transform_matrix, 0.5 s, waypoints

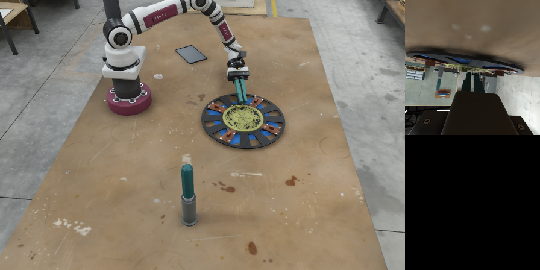R 442 15 796, 22 -89 -39, 96 26 -5, 6. Camera 385 -996 1563, -7 72 -69, 100 10 0
matrix: -0.150 0.965 0.216 0.442 0.368 0.257 -0.894 0.015 -0.918 -0.055 -0.394 0.796; gripper: 0.006

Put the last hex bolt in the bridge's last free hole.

matrix: -0.130 0.971 0.203 0.443 0.372 0.237 -0.897 0.015 -0.919 -0.042 -0.392 0.794; gripper: 0.000
